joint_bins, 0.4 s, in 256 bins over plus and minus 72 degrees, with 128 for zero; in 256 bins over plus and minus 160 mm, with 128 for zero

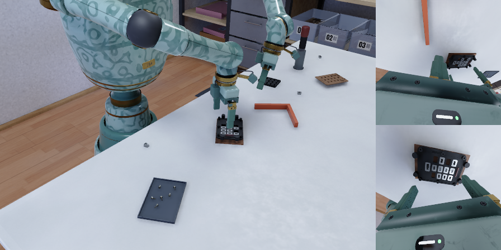R joints 88 -3 -115 73 -112 77 -2, 448 47 826, -1 -1 -100, 85 -53 -1, 110. L joints 89 52 -108 96 -99 67 49, 467 240 866, -5 -30 -95, 50 -83 24, 0. Torso joints 338. Base. Camera 1016 -773 1446, -55 62 -55, 75 66 0

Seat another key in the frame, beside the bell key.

130 124 124 122 134 124 73 254 131 128 125 134 110 137 188 0 128 128 128 128
